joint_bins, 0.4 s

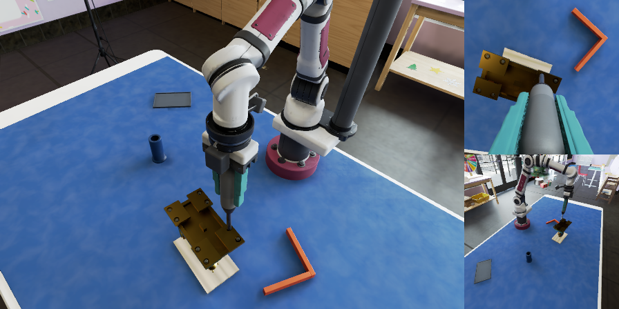R joints -11 18 87 -26 90 -20, 391 81 282, 1 2 -100, -9 100 2, 33. Camera 628 296 724, -51 -46 -73, -68 73 2

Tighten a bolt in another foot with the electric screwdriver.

128 128 128 128 128 128 74
